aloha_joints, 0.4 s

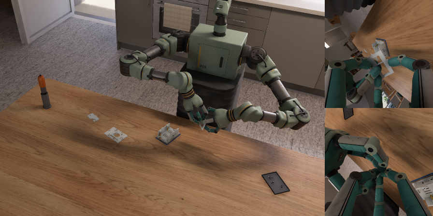R joints 89 25 -89 117 -111 72 -18, 401 56 139, -2 50 -87, 1 -87 -50, 0, tips 0 -7 146, 5 6 146, -7 6 144. L joints 49 49 -53 123 -102 68 130, 401 61 130, 0 -82 -58, -1 58 -82, 39, tips 0 31 134, 21 -15 131, -21 -15 131. Torso joints 286. Base. Camera 1614 310 1158, -74 -28 -61, -39 92 4
[0.864, 0.860, -0.921, 2.145, -1.775, 1.188, 2.267, 0.28, 0.000, 0.031, 0.134, 0.021, -0.015, 0.131, -0.021, -0.015, 0.131, 1.551, 0.429, -1.562, 2.045, -1.938, 1.250, -0.310, 0.00, 0.000, -0.007, 0.146, 0.005, 0.006, 0.146, -0.007, 0.006, 0.144, 0.286, 0.000, 0.000, 0.000]

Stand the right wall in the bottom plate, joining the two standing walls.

[0.863, 0.859, -0.922, 2.144, -1.777, 1.188, 2.268, 0.46, 0.000, 0.041, 0.141, 0.037, -0.020, 0.142, -0.037, -0.021, 0.142, 1.553, 0.429, -1.560, 2.045, -1.936, 1.250, -0.309, 0.01, 0.000, 0.007, 0.137, -0.011, -0.007, 0.133, 0.006, -0.004, 0.134, 0.286, 0.000, 0.000, 0.000]
